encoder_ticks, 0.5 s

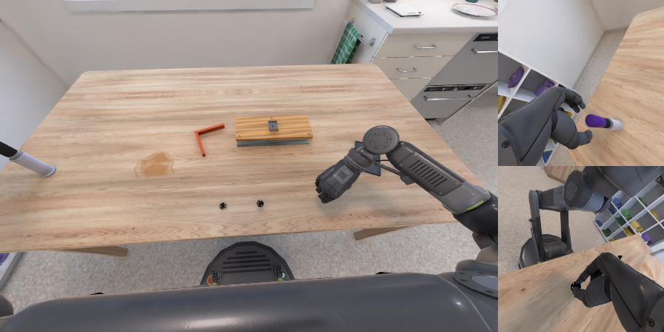R joints 28 64 -32 117 103 -92 -84, 290 -264 46, 0 0 -100, -56 83 0, 0, tips 15 35 124, 16 55 126, 7 45 63, -10 43 56, -22 42 51. L joints 94 68 -57 49 46 -88 32, 471 728 274, -9 -4 -100, -48 -88 8, 45, tips 14 -17 124, 24 -76 126, 6 -77 126, -10 -40 66, -21 -40 59. Torso joints 240. Base. Head -3 53. Camera 108 -3 554, 53 -4 -85, -6 -100 1
2372,2774,1681,3375,3214,1000,1093,0,15,35,124,16,55,126,7,45,63,-10,43,56,-22,42,51,3117,2817,1405,2600,2568,1048,2413,45,14,-17,124,24,-76,126,6,-77,126,-10,-40,66,-21,-40,59,240,0,0,2048,2010,2649

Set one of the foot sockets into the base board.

2386,2777,1687,3383,3228,989,1108,0,16,45,121,17,48,123,7,45,63,-10,43,56,-21,41,51,3117,2817,1405,2600,2568,1048,2413,45,15,-17,124,24,-76,126,6,-77,126,-10,-40,66,-21,-40,59,240,0,0,2048,2009,2649
